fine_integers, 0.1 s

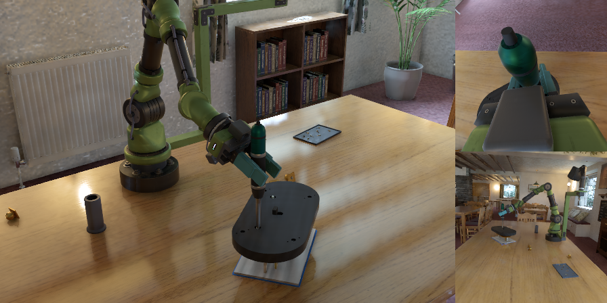R 536 -4 235, 85 23 -47, 26 -97 0, 35. Camera 1268 -612 718, -74 52 -42, 58 81 -2
53634,-447,23476,-25605,-3302,-15415,3465

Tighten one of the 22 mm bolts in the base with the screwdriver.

53632,-447,23022,-25649,-3314,-15373,15
